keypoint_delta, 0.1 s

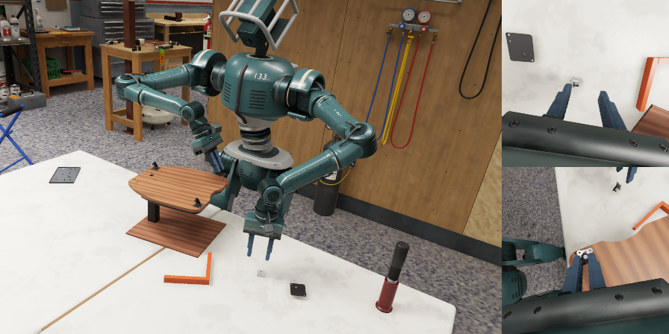R -55 572 1232, 48 86 -19, -49 8 -87, 11. L 94 723 976, -5 100 -6, -98 -4 18, 44. Base. Camera 808, 4 41 91, 100 -10 0

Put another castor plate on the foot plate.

R510505509492504493506500510 L508521490508502505509498515
